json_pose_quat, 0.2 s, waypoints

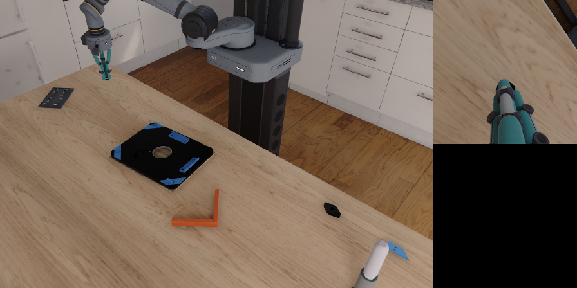R 367 -475 813, 0 -1 -100, -100 0 0, 11. Base. Camera 1121 883 1651, -56 -52 -64, -68 73 0
{"arm": {"position": [0.367, -0.475, 0.813], "rotation": [0.004, 0.708, -0.706, 0.002], "gripper": 0.011}, "base": [0.000, 0.000, 0.000]}

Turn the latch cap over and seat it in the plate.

{"arm": {"position": [0.368, -0.473, 0.813], "gripper": 0.009}}
